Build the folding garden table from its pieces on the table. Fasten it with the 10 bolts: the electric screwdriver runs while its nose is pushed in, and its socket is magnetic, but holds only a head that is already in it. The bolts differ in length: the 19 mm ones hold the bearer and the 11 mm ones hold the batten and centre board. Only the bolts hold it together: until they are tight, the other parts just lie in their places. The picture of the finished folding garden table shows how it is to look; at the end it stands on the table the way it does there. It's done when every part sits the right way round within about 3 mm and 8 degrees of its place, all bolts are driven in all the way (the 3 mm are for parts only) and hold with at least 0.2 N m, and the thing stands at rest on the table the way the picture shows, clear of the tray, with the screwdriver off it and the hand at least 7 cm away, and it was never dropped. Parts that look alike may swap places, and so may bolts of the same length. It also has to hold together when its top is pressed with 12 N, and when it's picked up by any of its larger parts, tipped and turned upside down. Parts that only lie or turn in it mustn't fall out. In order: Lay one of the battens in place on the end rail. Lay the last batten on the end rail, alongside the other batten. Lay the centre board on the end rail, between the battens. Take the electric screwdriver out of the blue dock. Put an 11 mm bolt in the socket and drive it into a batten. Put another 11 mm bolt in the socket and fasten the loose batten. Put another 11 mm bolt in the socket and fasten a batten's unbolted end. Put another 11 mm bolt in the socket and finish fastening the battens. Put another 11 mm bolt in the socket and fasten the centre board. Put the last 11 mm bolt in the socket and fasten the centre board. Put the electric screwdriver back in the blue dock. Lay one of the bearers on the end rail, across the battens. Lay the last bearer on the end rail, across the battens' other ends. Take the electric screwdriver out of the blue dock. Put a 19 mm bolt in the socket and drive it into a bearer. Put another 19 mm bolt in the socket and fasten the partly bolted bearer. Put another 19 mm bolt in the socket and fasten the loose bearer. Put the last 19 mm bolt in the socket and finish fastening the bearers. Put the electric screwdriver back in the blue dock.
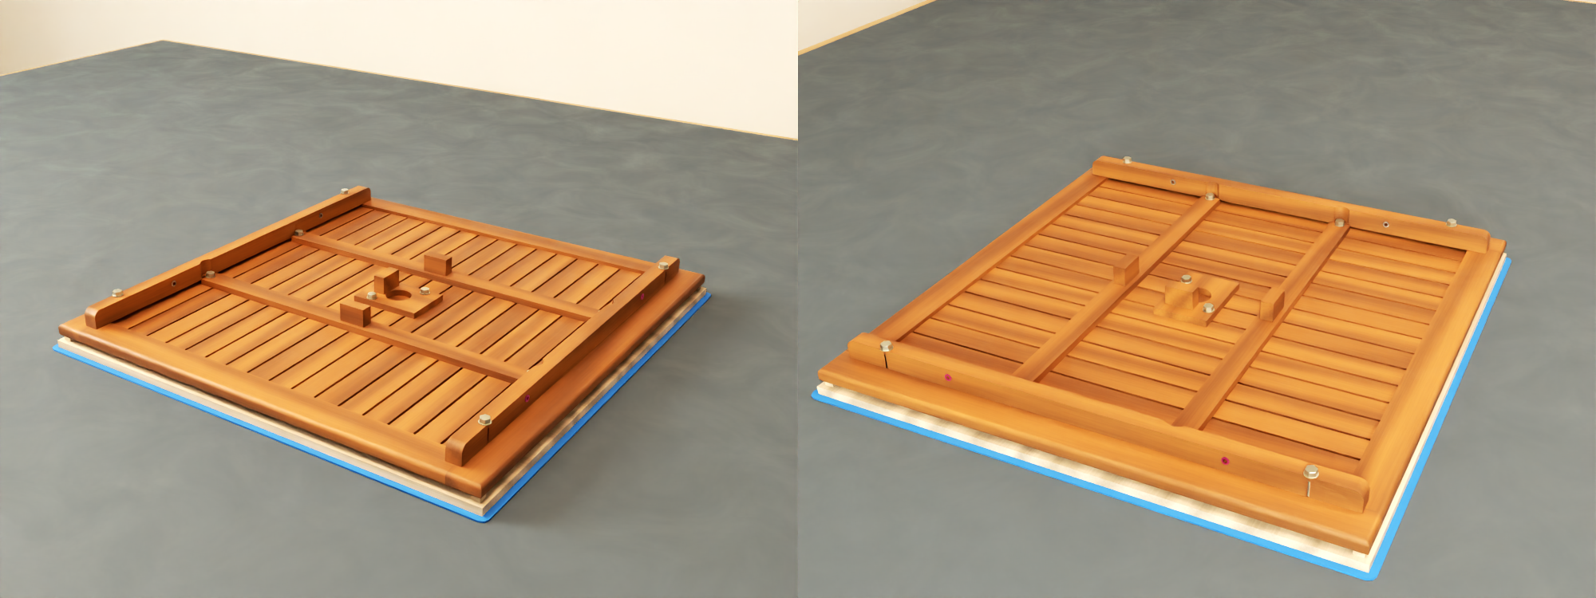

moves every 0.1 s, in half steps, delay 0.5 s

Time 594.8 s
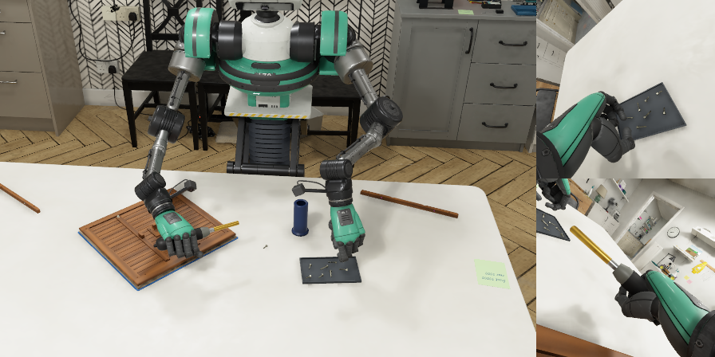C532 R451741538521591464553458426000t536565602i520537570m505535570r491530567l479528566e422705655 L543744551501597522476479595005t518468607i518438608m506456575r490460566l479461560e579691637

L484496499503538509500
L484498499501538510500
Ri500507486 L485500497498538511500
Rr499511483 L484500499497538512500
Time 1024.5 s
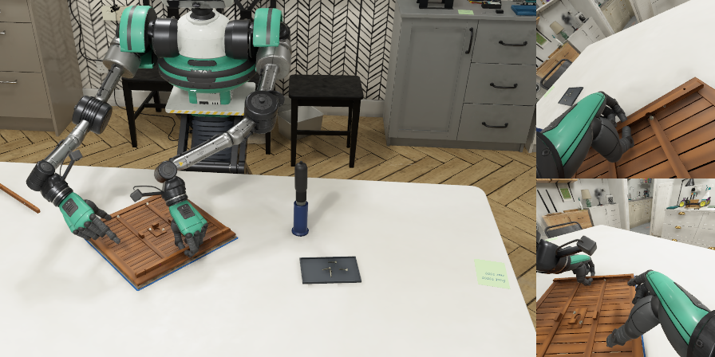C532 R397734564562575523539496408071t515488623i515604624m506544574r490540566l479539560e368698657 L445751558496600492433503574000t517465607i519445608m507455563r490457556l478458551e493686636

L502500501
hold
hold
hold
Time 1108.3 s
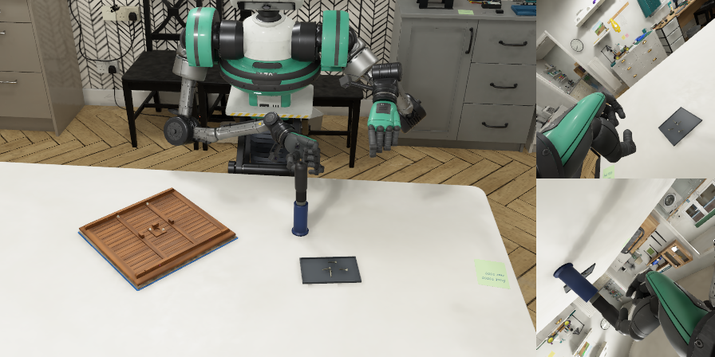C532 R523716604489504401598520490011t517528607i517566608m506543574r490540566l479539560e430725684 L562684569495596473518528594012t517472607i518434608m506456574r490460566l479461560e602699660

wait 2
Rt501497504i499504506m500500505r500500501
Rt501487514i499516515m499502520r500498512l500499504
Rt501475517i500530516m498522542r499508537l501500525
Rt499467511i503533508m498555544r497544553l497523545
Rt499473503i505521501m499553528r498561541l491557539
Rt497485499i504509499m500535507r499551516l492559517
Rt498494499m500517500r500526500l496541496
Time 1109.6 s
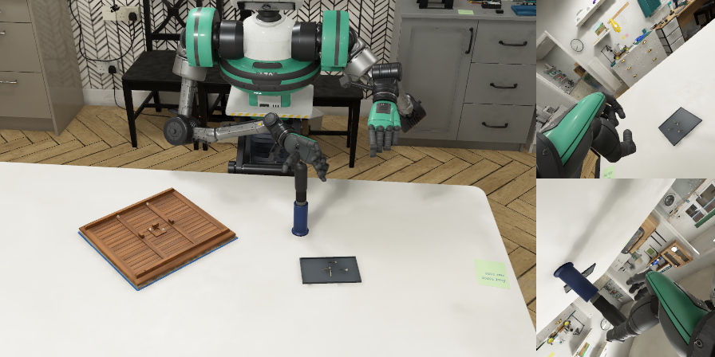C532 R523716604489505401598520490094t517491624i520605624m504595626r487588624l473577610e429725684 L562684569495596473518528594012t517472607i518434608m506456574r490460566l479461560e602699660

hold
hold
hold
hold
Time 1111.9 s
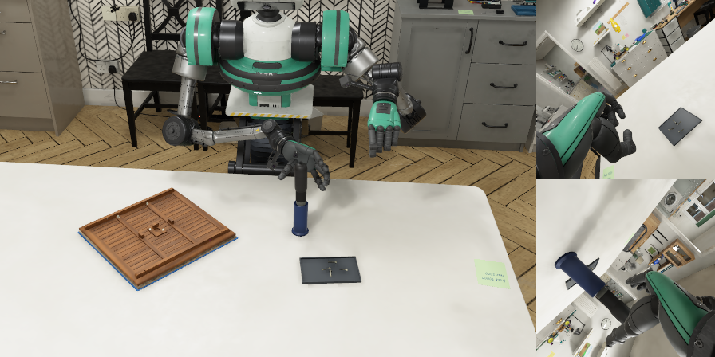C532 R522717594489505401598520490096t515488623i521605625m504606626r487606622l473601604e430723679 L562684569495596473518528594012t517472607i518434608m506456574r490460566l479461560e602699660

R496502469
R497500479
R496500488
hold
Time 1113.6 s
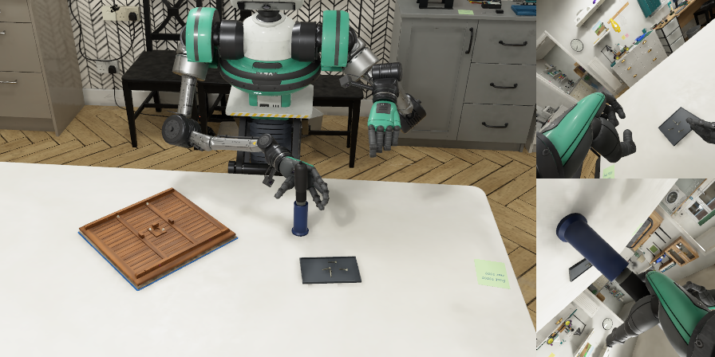C532 R519718573489505401598520490096t515488623i521605625m504606626r487606622l473601604e431718668 L562684569495596473518528594012t517472607i518434608m506456574r490460566l479461560e602699660

R502498501t501509490i500503488m500499486l500495467
Rt501505494i500503488m500501488r500502485
Rt502504495i500505489m500501487r499503484l499502484
Rt501508494i500506489m500502487r499504483l499503482
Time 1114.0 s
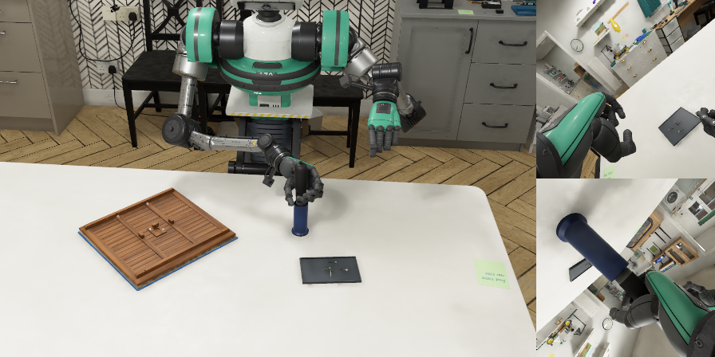C532 R519718573489505401598520490009t527526625i521544605m505558609r488566617l472580610e431718668 L562684569495596473518528594012t517472607i518434608m506456574r490460566l479461560e602699660

Rt501507495i500506488m501503486r499505482l499504481
Ri500507487m501503485r499506481l499505480
Rt500506496i500508487m500504484r499507480l498506479
Ri500508486m500505484r499508480l498506478
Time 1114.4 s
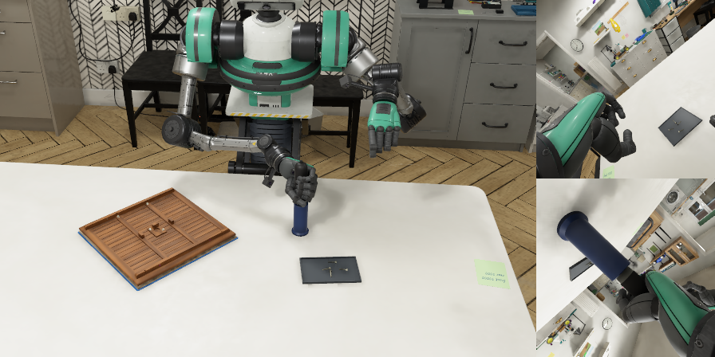C532 R519718572489504401598520490000t533559606i520538573m505539575r491535573l479535572e431718668 L562684569495596473518528594012t517472607i518434608m506456574r490460566l479461560e602699660

Ri500509486m500506484r499508479l498507477
Rl498506477
Ri500509485m500507483r499509478
Rt499505498i500508485r499509480l498507477
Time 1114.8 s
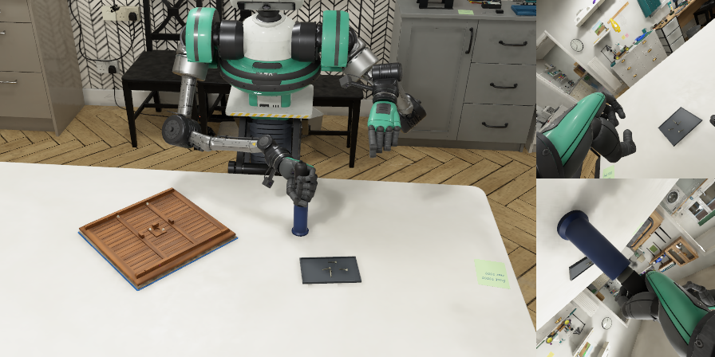C532 R519718572489504401598520490000t535564601i520538572m506538573r490534572l479534571e431718668 L562684569495596473518528594012t517472607i518434608m506456574r490460566l479461560e602699660

R503498507501500498500m500507483r499509478l498507476
Rt498505498m500507482r499509479l498509477
Ri500508485r499509477l498508475
Ri500508484m500507481r499509478l498509476
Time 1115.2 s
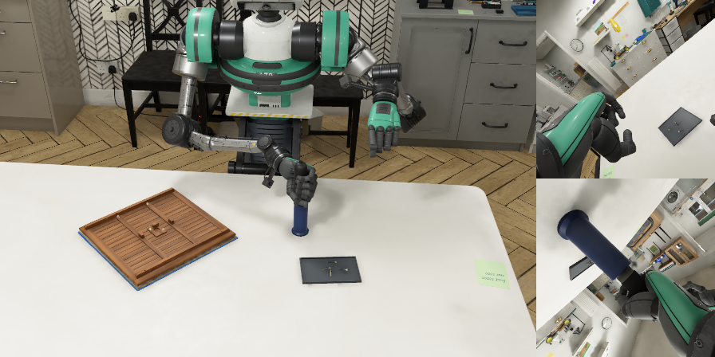C532 R519718572489504401597520490000t535565601i520538572m505538573r490533571l479533570e431718668 L562684569495596473518528594012t517472607i518434608m506456574r490460566l479461560e602699660

Rr499509476l498509474
Rt498506496m500507481r499509477l497509475
Rm500507481
Rm500507480r499510476
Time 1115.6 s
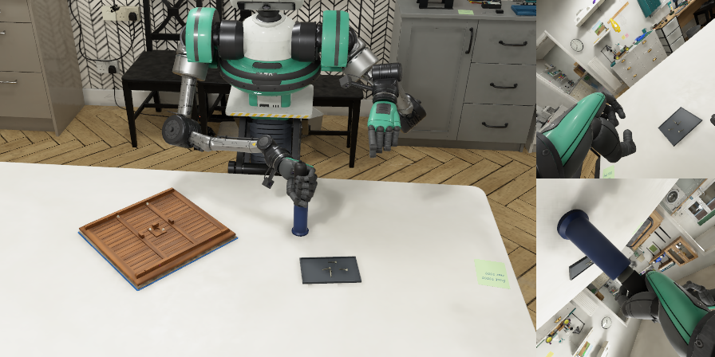C532 R519718572489503401598520490000t535565602i520537571m505538573r491533571l479532570e431718668 L562684569495596473518528594012t517472607i518434608m506456574r490460566l479461560e602699660

hold
Ri499509484
Rt497506496m500507480
Rm500507479
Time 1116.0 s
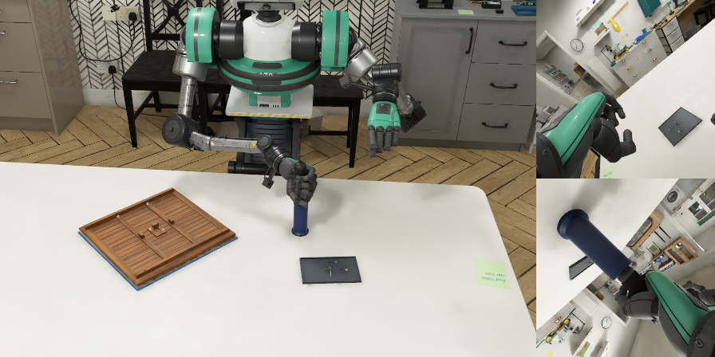C532 R519718572489503401598520490000t535565602i520537571m506537572r491531570l480531569e431718668 L562684569495596473518528594012t517472607i518434608m506456574r490460566l479461560e602699660

Rl498510475
hold
hold
Rt498507496i499509484
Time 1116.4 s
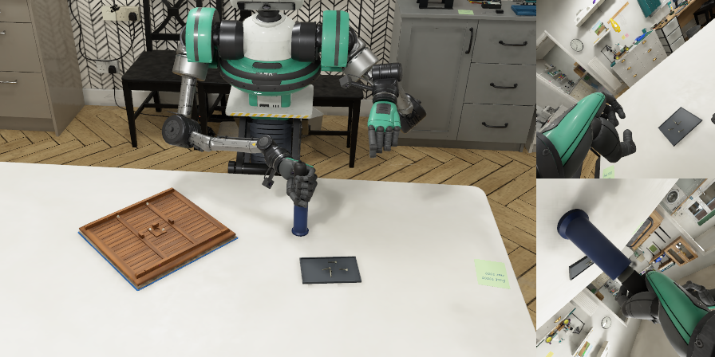C532 R519718572489503401598520490000t535565602i520537571m506536572r491531570l480530569e431718668 L562684569495596473518528594012t517472607i518434608m506456574r490460566l479461560e602699660

hold
hold
Rt497507495
R503496507 L498502499501500503500t500495500i500505500
R503490507i499509483 L494508494503502507500
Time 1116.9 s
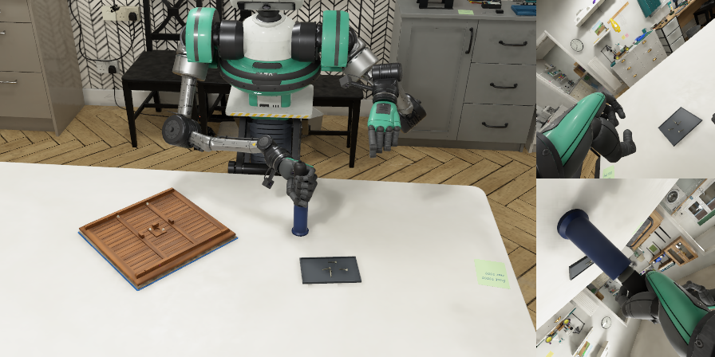C532 R519718572489503401598520490000t535565602i520536570m506535571r491531570l480530569e432718668 L562684569495596473518528594012t517472607i518434608m506456574r490460566l479461560e602699660

R503478507m499508479 L489522484507506512500i500505500
R503462507t498508495 L481536471510510518500
R502444504r498511476 L474552459512514522500t500499500i500502500
R503432499 L470566454513516520500t500500499i500501500
R501422498 L467576452512516515500t501500499i501504499r500500499l500500499
R502420501t497508495 L464582456512514508500t501497498i501506498m500500497r500500497l501500497
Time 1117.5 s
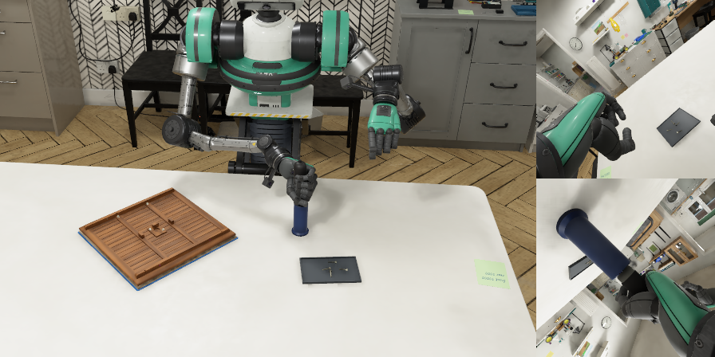C532 R519717572489503401598520490000t534565602i520536570m506535571r491530570l480530569e431718668 L562685568492596474518527595006t517468607i518438608m506456574r490460566l479461560e602700660

R501418503l497510476 L462586459510514499500t501496498i501506497
R498420506 L463590462507514490500t500499501i500498501m500500502r500500501l500500501
R491430513503504495500i499509484 L467594462506512483500i499496502m500500502
R483450527503510488500 L469596463506512480500m500500502
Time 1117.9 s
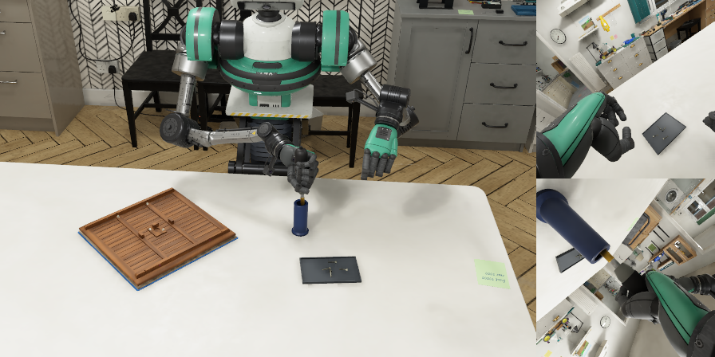C532 R519708572489503401598519490000t535565602i520536570m505535571r491530569l480530569e431715664 L557695561478596483523522595004t517467607i518439608m506456574r490460566l479461560e596702657

R472472544503518481500 L471592464505510477500m500500501
R461490556502522475500 L474590471503510473500
R455500562502526471500t497509495 L478574479502508475500
R455506562502526468500m500508479 L485552486502506482500
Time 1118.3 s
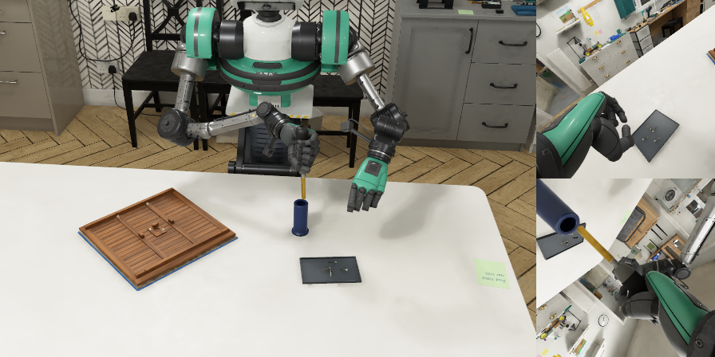C532 R519690573489504401598519490000t535565602i520536570m505535571r491530569l480529569e430710658 L549715552477597494534514593000t518464605i519443607m506457573r490460565l479461558e589703652

R457508556500526467500 L492528490500502488500
R460510548497524467500 L498512496
R463512543495522468500 L500504500498500499500
R466512538495522468500
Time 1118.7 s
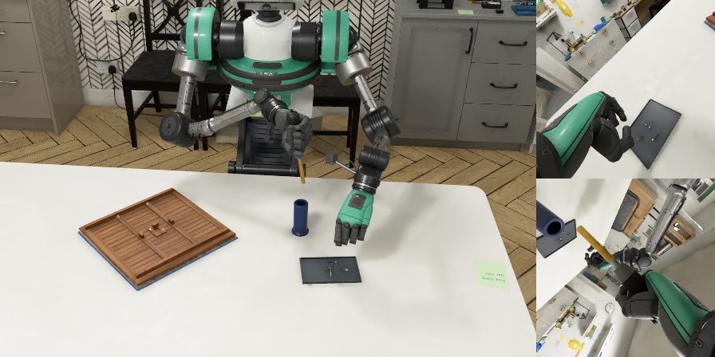C532 R513686582479507403598506479000t535565602i520536570m505535571r491530569l480529569e431713662 L544733545493600500542503591002t518465607i518440608m506457574r490459566l479461559e581703646

R467514529496520466500
R469514518494518465500t498510493e504516553
R471518508492516464500
R477520499492514464500
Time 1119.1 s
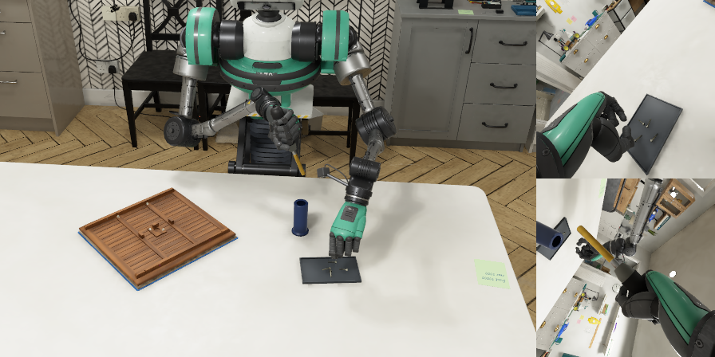C532 R504688592466513407592484464000t535565603i520536570m506535571r491530569l479529569e431722676 L542739544500600501544500590002t518465607i518440608m506457574r490459566l479461559e578702644

R479522491495512463500r499511477
R478524486496510462500
R479528477498506463500
R478534467501504462500
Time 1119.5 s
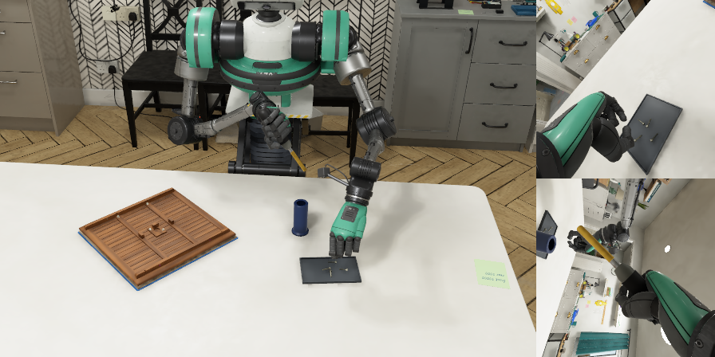C532 R497690597459518411582464455000t535565603i520536570m506535571r491530569l479529569e432727688 L543739544499600500544500590002t518465607i518440608m506457574r490459566l479461559e578702644

R480536461502502461500e493498493
R481538459503500462500e481494478
R482540455505498463500
R484544451509496463500
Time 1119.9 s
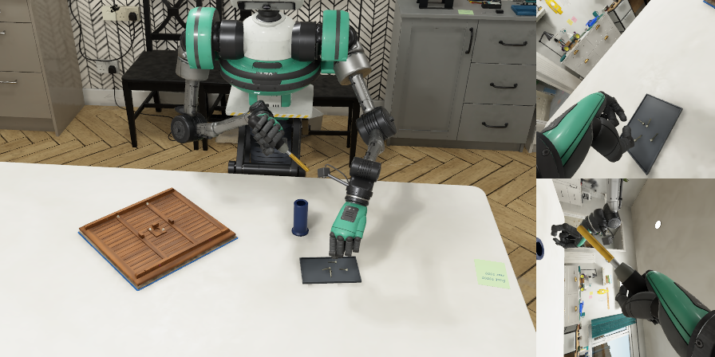C532 R492696595458526413564441451000t535565602i520536570m506535571r491530569l479529569e434729696 L543739544499600500544500590002t518465607i518440608m506457574r490459566l479461559e578702644

R484546447514496464500
R485548445518494464500e500496478
R485550443518492464500m499508480
R483552441519492467500
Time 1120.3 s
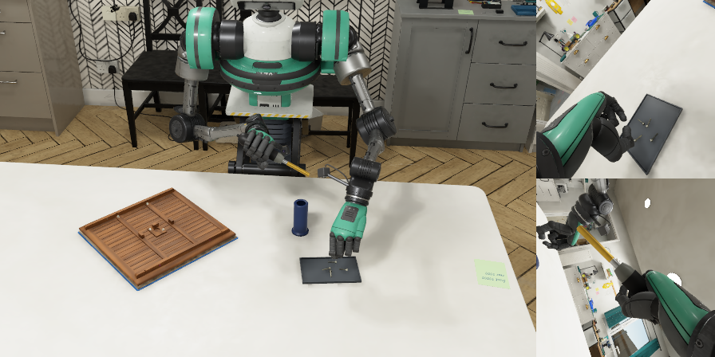C532 R489703589464536414548428450000t535565602i520536570m506535571r491530569l479529569e432729695 L543739544499600500544500590002t518465607i518440608m506457574r490459566l479461559e578702644

R485550443521492468500
R486552444525492469500
R486552444527492470500
R485554443527492472500t498509494
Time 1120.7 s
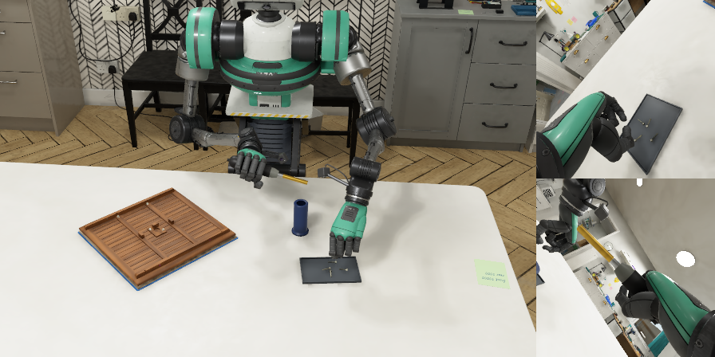C532 R486715576479552417529422444000t535565602i520536570m506535571r491530569l479529569e432728692 L543739544499600500544500590002t518465607i518440608m506457574r490459566l479461559e578702644

R485552443527490472500e480474446
R485552445527492472500
R487544454522494476500 L499498502
R493534467516494482500
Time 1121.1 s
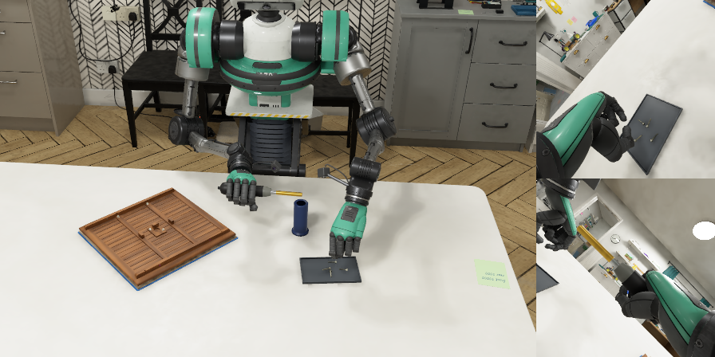C532 R484725566494565424517425436000t535565602i520536570m505535571r491530569l479529569e432727686 L543739544499600500544500590002t518465607i518440608m506457574r490459566l479461559e578702644

R498518482511496490500i500509484l497511476
R499504494505498496500t499509494
R500498500
Rm500508480
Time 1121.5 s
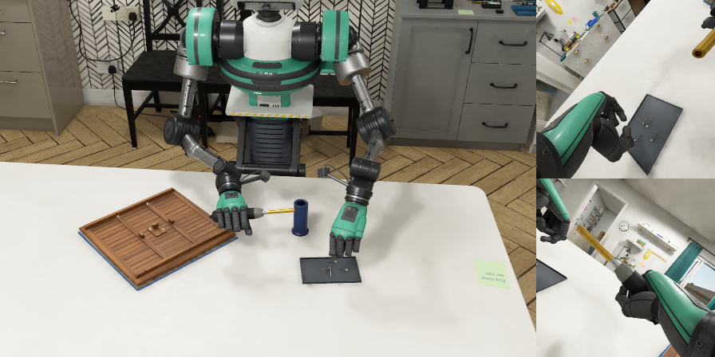C532 R482737555512577437507436423000t535565602i520536570m505535571r491530569l479529569e430722677 L543739544499600500544500590002t518465607i518440608m506457574r490459566l479461559e578702644

hold
hold
hold
Rl498511476
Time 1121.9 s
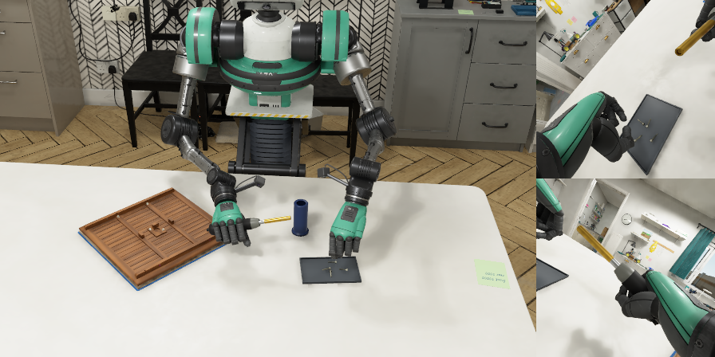C532 R481742550520580444504442419000t536566602i520537571m505535571r491530569l479529568e429720672 L542739544499600500544500590002t518465607i518440608m506457574r490459566l479461559e578702644

Rr498511477
Rt498508495i500508483
hold
hold
hold
hold
hold
hold
Rt497507495
hold
hold
hold
hold
hold
Rl497511476
hold
Rt498507496i500508482
hold
hold
hold
Rl498511476
hold
hold
hold
hold
Rt498507495m499509481
hold
hold
hold
hold
Rt498506496
hold
hold
hold
hold
Rm500509481
Rr499512477
hold
hold
hold
hold
hold
hold
Ri499508482
hold
hold
hold
Rt498506497l497511476
hold
hold
hold
Rr498511477
hold
Rl498511476
hold
Rt498507495i500508481
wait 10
Ri499508482
hold
hold
hold
hold
hold
hold
hold
hold
hold
Ri500508482
Rt499507496
Rl497511476
hold
hold
Rm499509482
hold
Rl498511476
hold
hold
hold
hold
Rt497507495
hold
hold
Ri499509483
hold
hold
Rm500509482
Rt498506497
R497494505502502501500 L498500499500502500500t500503500i500498500
R486490510502504504500 L496504495500506500500
R470486521506510506500 L494508491500512500500
R449482531508518510500 L493514488500520500500
R435482541508524513500 L492514487500526500500
R427488546509528515500 L492516490500530500500
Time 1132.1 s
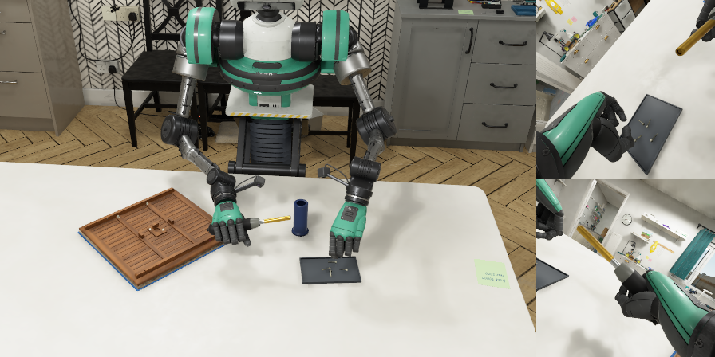C532 R481742550520580444504442419000t536565602i520537570m505535571r491530569l479529568e429720672 L542739544499600500544500590002t518465607i518440608m506457574r490459566l479461559e578702644

R428500549508530513500 L494512491500530500500
R431510548508530513500r499512477 L495512492500530500500
R441514540507524512500 L497510493498526499500
R458512528503518509500 L499508497498518499500
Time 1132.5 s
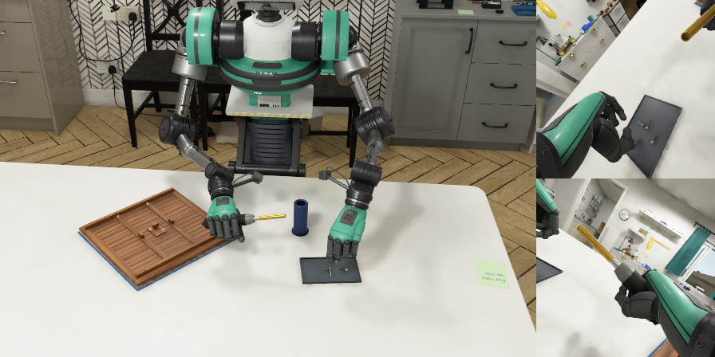C532 R475740554513582445501444417000t536565602i520537570m505535571r491530569l479529568e427721675 L542741542499600501551500586005t518468607i518439608m506456574r490459566l479461559e576701642

R476508515501512506500t498507495i500508483l497511476 L500504500500510500500
hold
hold
R501498503
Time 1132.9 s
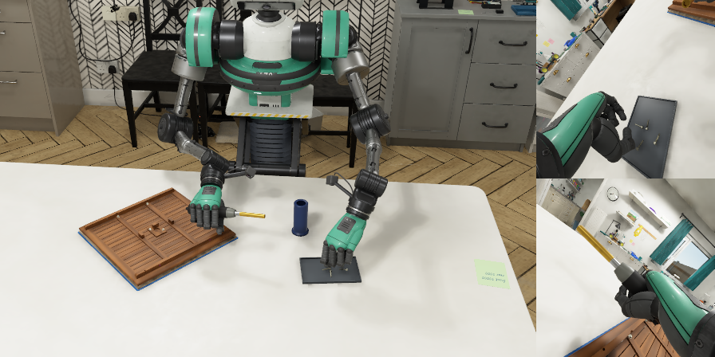C532 R462739562498585448490448415000t536565602i520537570m505535571r491530569l479529568e424724683 L540744540500600501566499575006t518468607i518439608m506456574r490459566l479461559e572696638

hold
hold
Rl498512476
hold
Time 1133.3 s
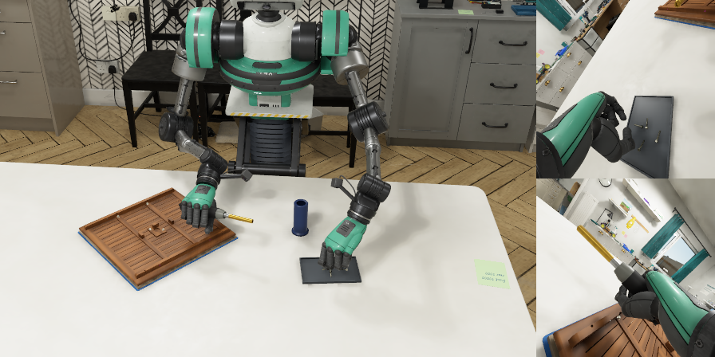C532 R454742567488586450484448416000t536565602i520537570m505535571r491530569l479529568e424725687 L540745539500600501574499567006t518468607i518439608m506456574r490459566l479461559e570694636

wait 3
Rt498506496
hold
Rr498512477
R500498500501500498500
hold
hold
Rl497511476
hold
hold
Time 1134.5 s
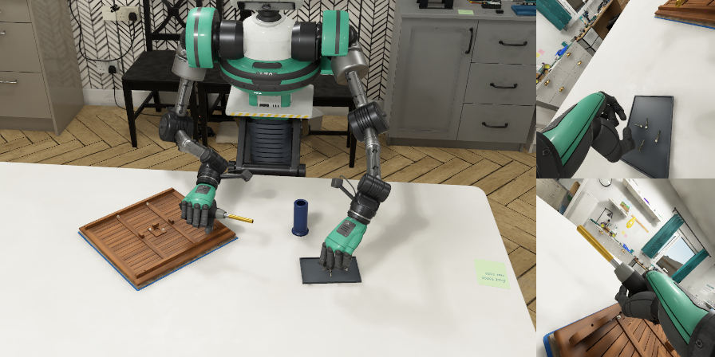C532 R454742567487586450484449416000t536565601i520537570m506535571r491530569l479529568e424725687 L540745539500600501574499567006t518468607i518439608m506456574r490459566l479461559e570694636

hold
hold
hold
Rl498512476
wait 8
Ri501508483
hold
hold
Rl497511476
Ri500508483
Rt498507497
hold
hold
hold
Rl498512476
L499502502
Rt497507495 L499508502
L497516505500502500500
Rm499509482 L494522506500504500500
Rt498507495 L493524507
L492524509498504499500
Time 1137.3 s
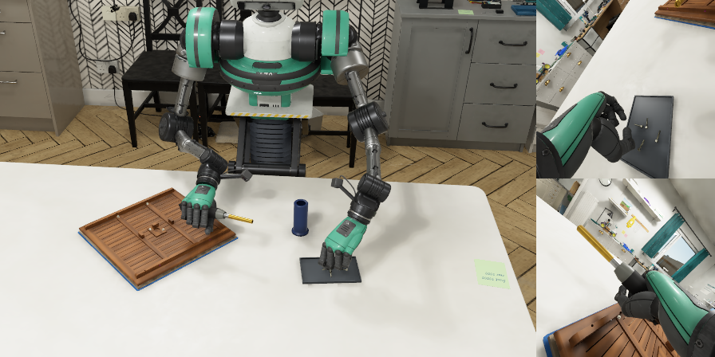C532 R454742567488586450483449416000t536565603i520537570m506535571r491530569l479529568e424725687 L540745539500600501574499567006t518468607i518439608m506456574r490459566l479461559e570694636

L495524508
Ri499508483 L497520505
L499516502
Rl497511476 L499512502
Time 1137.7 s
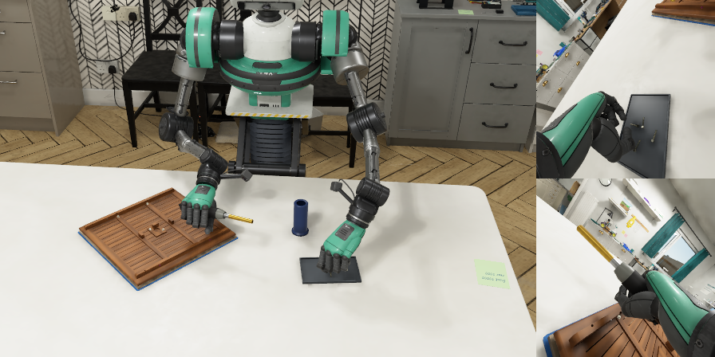C532 R454742567488586450483449416000t536565602i520537570m505535571r491530569l479529568e424725687 L539749540500600501575499566006t518468607i518439608m506456574r490459566l479461559e569694636

L500508500
Rm500509482 L502506501
L502504501
L502506501
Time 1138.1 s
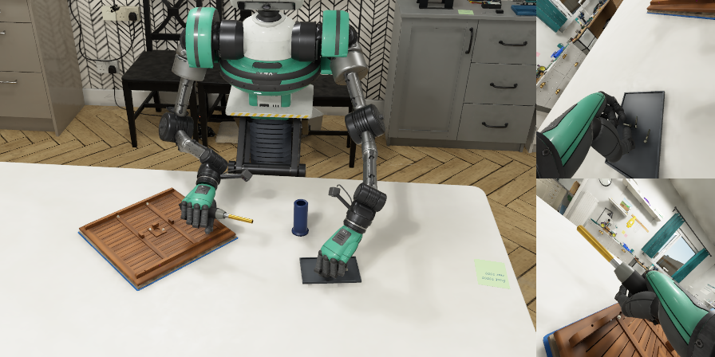C532 R454742567488586450483449416000t536566601i520537570m505535571r491530569l479529568e424725687 L538753541500600501576499565006t518468607i518439608m506456574r490459566l479461559e568696637

Ri500508483 Li499499500
hold
Rt497506496l498512476
hold
Li499498501
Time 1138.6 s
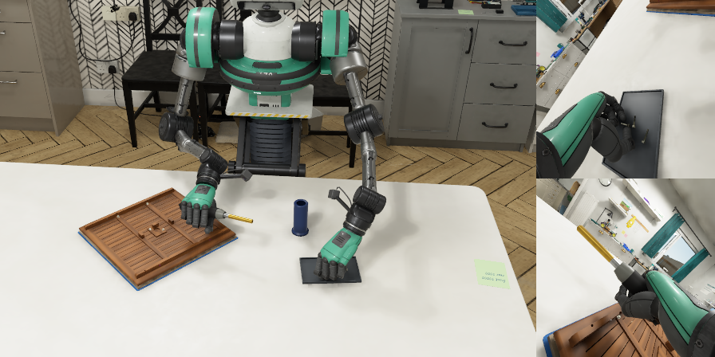C532 R454742567488586450483449416000t536566601i520537570m505535571r491530569l479528568e424725687 L538755541500600500576500565005t518468607i518439607m506456574r490459566l479461559e567696637

Rt498506497
hold
Lt500496500i500502501
L502502501t500495500i500504501
L502500501
Li501504500
Li501505500
Lt500499500
Lt500498500i500504500
Lt500498500i500504500
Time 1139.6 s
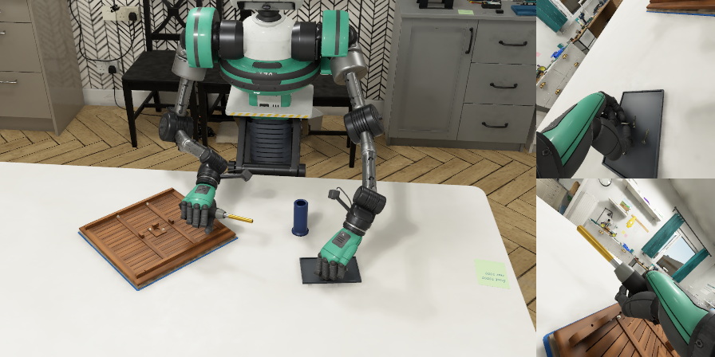C532 R454742567488586450483449416000t536565602i520537570m505535571r491530569l479529568e424725687 L538755541500600500576500565002t518465606i518440607m506457574r490459566l479461559e567696636

Lt500496500
Lt500501500i500499501
Lt500499499i500501499m500500499r500500499
Lt501497498i501503498m500500497r500500497l500500497
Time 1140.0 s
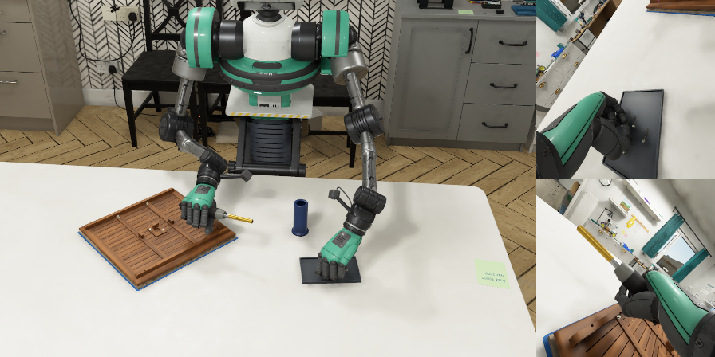C532 R454742567488586450483449416000t536565602i520537570m505535571r491530569l479529568e424725687 L538755541500600501576499565000t518463606i519445607m506457574r490459566l479461559e567696636

Rl497511476 Lt500496498l501500497
Li500504498m500500497r500500497
Lm500500497r500500497l501499498
Lm500500497l500500498
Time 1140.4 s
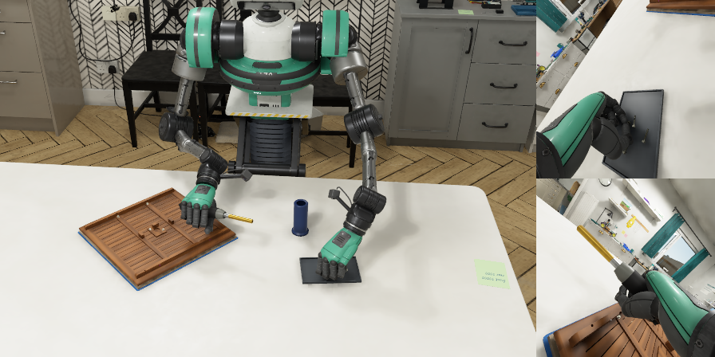C532 R454742567488586450483449416000t536565602i520537570m505535571r491530569l479529568e424725687 L538755541500600501576499565000t518461607i519447608m506457574r490459566l479461559e567696637

Lm500500497r500500497l500500498
L499498502m500500497l500500498
L499496502m500500497r500499497l500499498
Rl498512476 L499492502m500500497
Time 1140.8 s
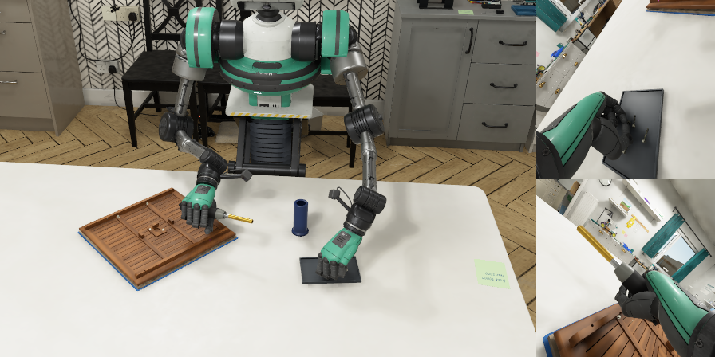C532 R454742567488586450483449416000t536565602i520537570m505535571r491530569l479528568e424725687 L538755541500600501576499565000t518461606i519447607m506457570r490459562l479461556e567696637

L502490501m500499498l500499499
L502486501r499499499l500499499
L500482500m500499499
L500480500
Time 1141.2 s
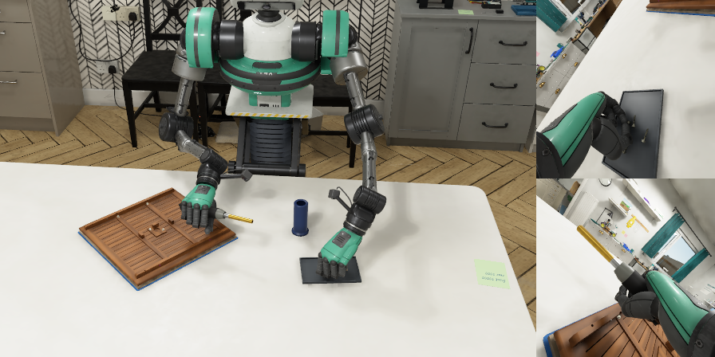C532 R454742567488586450483449416000t536565602i520537570m505535571r491530569l479528568e424725687 L538755542500600501576499565000t518461606i519447607m506456567r490460559l479460554e568696637

L500480500i501504498r500499499
L499486502
Rt498506495 L499492502
L499496502
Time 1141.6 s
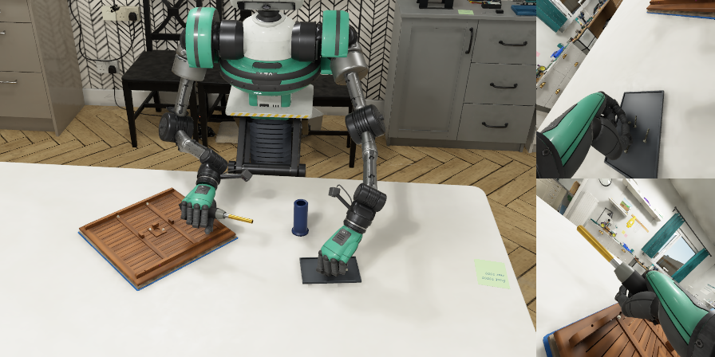C532 R454742567488586450483449416000t536565602i520537570m505535571r491530569l479529568e424725687 L538753542500600501576499565000t518461606i519448607m506456564r490458557l479459552e568696637

Ri501508483
hold
Rt498506497
Ri500508483r499512477
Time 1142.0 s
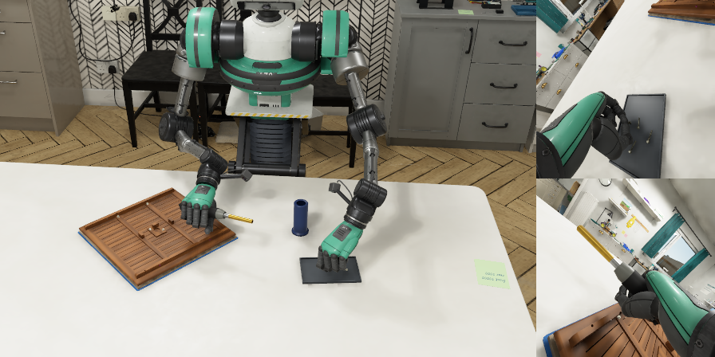C532 R454742567488586450483449416000t536565602i520537570m505535571r491530569l479529568e424725687 L538750542500600501576499565000t518461606i519448607m506455563r490457557l478459552e569696637

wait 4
Rl497511476
hold
Rt498506497
Rr498512477
Lt501497499
hold
hold
hold
Rl498512476 Lt500496498
Rt498507496
